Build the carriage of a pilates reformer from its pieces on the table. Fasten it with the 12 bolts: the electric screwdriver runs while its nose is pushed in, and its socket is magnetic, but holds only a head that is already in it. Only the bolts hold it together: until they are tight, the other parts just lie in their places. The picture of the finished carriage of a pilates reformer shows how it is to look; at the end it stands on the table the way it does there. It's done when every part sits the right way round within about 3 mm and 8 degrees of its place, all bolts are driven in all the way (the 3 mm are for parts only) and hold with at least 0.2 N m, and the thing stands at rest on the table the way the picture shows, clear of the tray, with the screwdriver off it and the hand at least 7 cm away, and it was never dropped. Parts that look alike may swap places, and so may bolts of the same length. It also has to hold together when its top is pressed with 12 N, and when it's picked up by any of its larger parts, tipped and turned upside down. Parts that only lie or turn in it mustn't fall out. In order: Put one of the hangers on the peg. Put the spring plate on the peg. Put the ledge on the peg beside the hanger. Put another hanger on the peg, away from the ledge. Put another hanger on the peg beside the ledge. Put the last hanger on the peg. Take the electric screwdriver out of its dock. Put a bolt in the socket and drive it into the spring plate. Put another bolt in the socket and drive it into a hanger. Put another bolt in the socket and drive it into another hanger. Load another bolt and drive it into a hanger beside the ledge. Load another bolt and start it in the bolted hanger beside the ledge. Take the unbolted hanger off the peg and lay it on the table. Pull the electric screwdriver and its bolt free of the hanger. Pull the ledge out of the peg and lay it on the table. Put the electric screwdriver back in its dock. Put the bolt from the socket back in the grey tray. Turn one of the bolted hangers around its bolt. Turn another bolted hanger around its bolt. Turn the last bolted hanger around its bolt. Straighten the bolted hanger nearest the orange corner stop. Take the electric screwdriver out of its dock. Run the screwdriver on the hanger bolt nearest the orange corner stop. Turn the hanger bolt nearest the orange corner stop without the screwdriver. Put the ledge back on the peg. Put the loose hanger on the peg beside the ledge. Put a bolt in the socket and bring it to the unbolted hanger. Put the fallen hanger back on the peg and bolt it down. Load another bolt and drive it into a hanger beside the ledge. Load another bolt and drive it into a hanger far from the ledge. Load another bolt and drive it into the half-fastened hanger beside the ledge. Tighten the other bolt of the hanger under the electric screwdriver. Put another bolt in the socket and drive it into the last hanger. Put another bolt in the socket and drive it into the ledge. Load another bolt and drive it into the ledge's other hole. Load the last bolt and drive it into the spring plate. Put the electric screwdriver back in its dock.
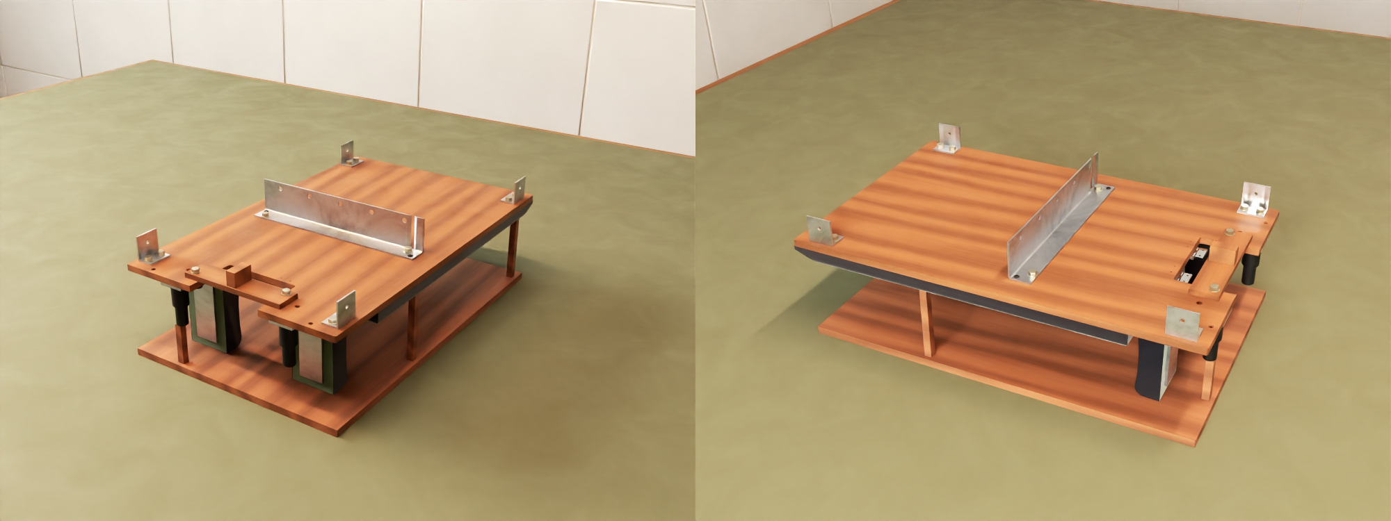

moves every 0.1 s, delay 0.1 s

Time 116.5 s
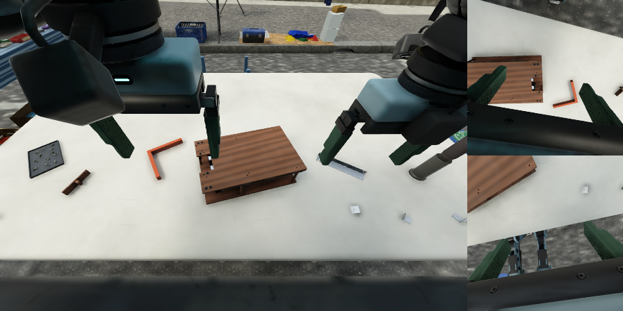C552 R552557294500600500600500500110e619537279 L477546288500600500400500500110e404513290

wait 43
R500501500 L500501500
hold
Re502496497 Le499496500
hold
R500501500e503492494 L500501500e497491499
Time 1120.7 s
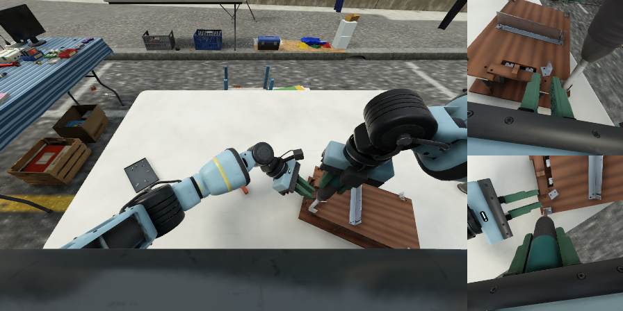C551 R563595304501600500591499459032e633547274 L565625314580547462458499409016e458594290

hold
hold
hold
hold
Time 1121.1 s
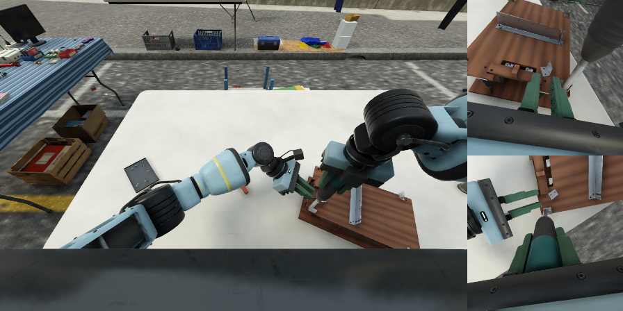C551 R563595304501600500591499459032e633547274 L565625314580547462458499409016e458594290

hold
hold
hold
hold
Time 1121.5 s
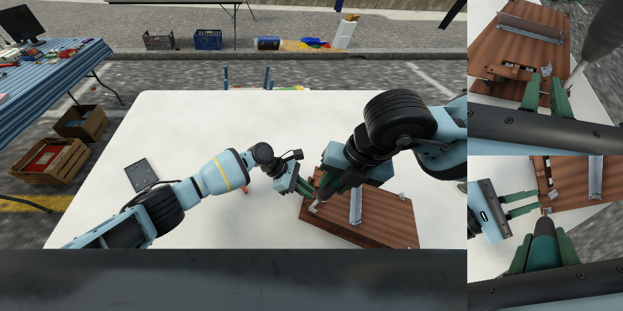C551 R563595304501600500591499459032e633547274 L565625314580547462458499409016e458594290

hold
hold
hold
hold
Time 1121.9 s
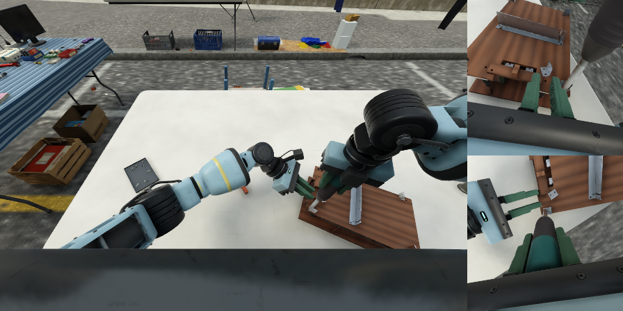C551 R563595304501600500591499459032e633547274 L565625314580547462458499409016e458594290

hold
hold
hold
hold
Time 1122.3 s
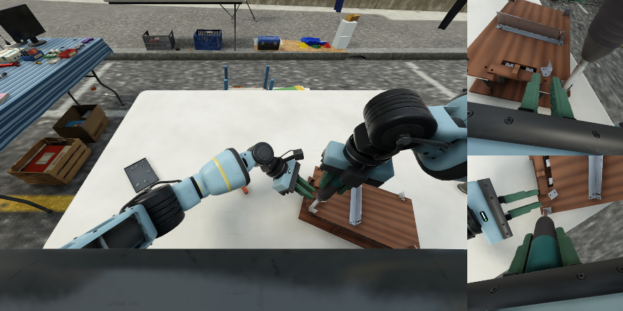C551 R563595304501600500591499459032e633547274 L565625314580547462458499409016e458594290

L500500500500500500497
L501501499500500500507
hold
L503501497
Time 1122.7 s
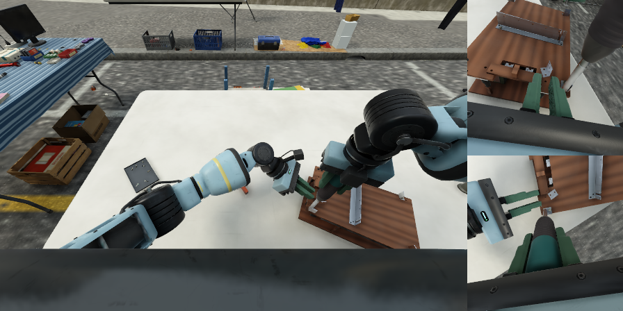C551 R563595304501600500591499459032e633547274 L565626313580547463458499409013e458594290

L504502496
L506503495
L507503494
L509503492
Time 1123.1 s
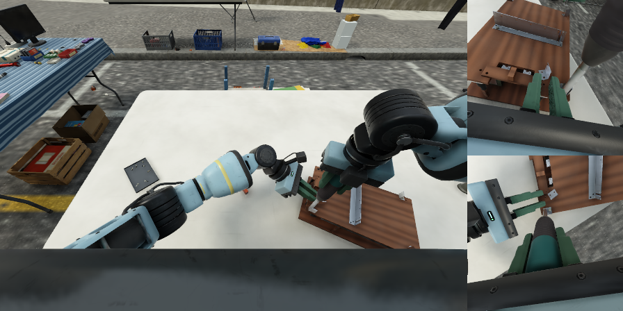C551 R563595304501600500591499459032e633547274 L568627311580547462458499409013e460595289

L510503492
L510502493
L510502494
L510502495
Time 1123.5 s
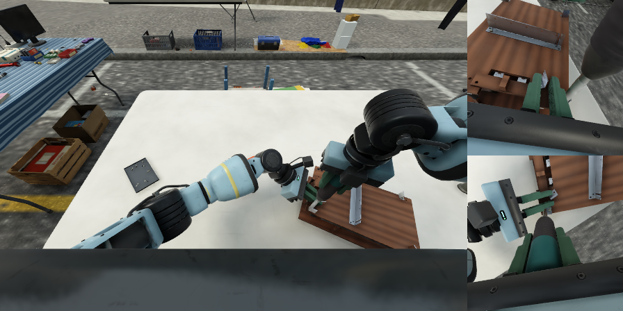C551 R563595304501600500591499459032e633547274 L573628308580547462458499409013e463595288

L509501496
L506501498
L503501499
hold
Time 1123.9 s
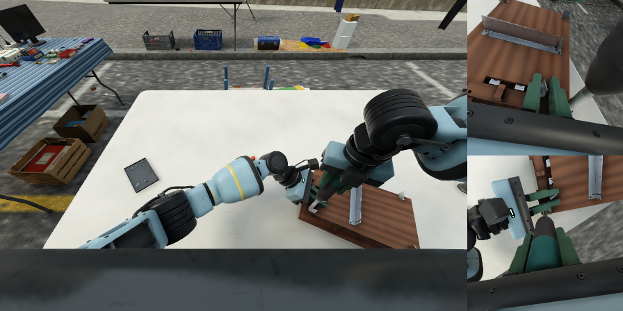C551 R563595304501600500591499459032e633547274 L575628307580547462458499409013e466595287

hold
L500500500500500500487
hold
hold
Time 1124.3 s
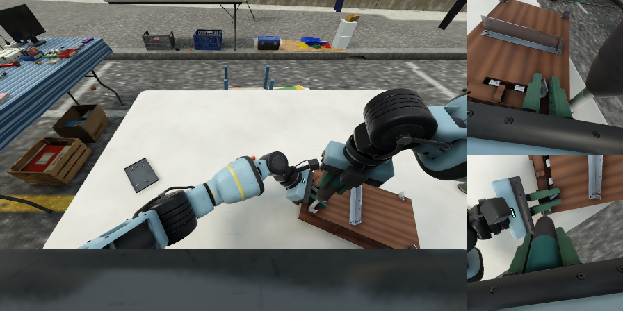C551 R563595304501600500591499459032e633547274 L575628307580547462458499409003e466595287

R500499500 L500500500
hold
hold
hold
